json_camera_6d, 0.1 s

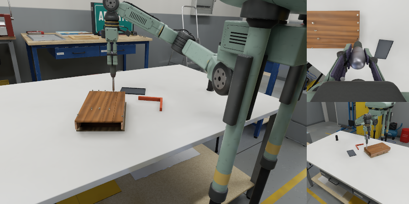R -192 -200 1011, -5 92 39, -8 -40 91, 33. Base. Camera 460, 5 -91 -40
{"arm": {"position": [-0.192, -0.200, 1.011], "rotation": [-0.995, -0.013, -0.097, -0.083, -0.398, 0.914], "gripper": 0.033}, "base": [0.000, 0.000, 0.000]}

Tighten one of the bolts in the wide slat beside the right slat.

{"arm": {"position": [-0.190, -0.201, 1.012], "rotation": [-0.995, -0.019, -0.100, -0.084, -0.400, 0.913], "gripper": 0.015}, "base": [0.000, 0.000, 0.000]}
